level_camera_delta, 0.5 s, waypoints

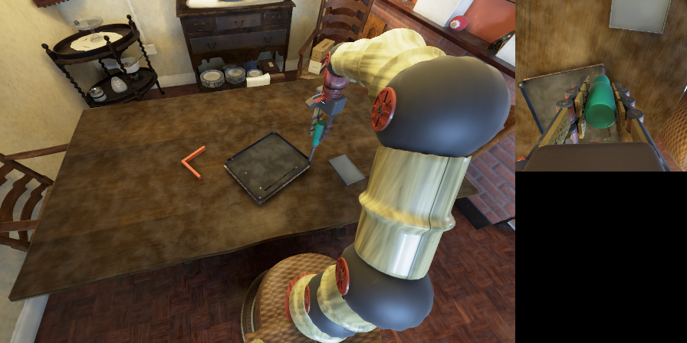R 233 562 573, 1 100 1, 52 0 -86, 33. Base. Camera 1536, 0 82 57, 100 0 0

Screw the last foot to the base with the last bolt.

R500504500500500500467 B500500500
